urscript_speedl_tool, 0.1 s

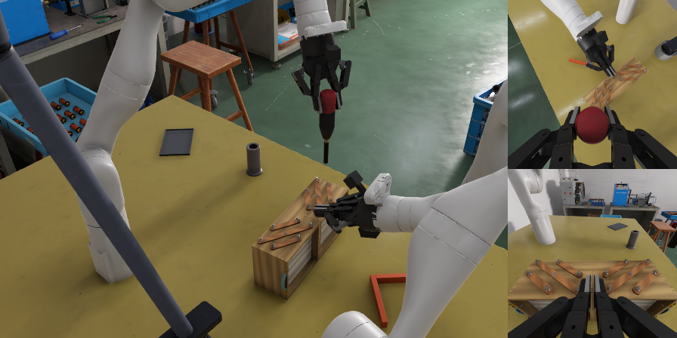R 125 781 888, -76 38 53, 57 0 82, 4. L 139 588 1039, 16 89 -44, -96 3 -29, 35. Camera 945, -2 60 80, 100 4 0

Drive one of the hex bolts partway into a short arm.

speedl(in_tool([0.000, 0.000, 0.000, 0.00, 0.00, 0.00]), a=5) # right
rq_move(234) # right
speedl(in_tool([0.024, -0.015, 0.041, 0.04, 0.06, -0.26]), a=5) # left
rq_move(194) # left
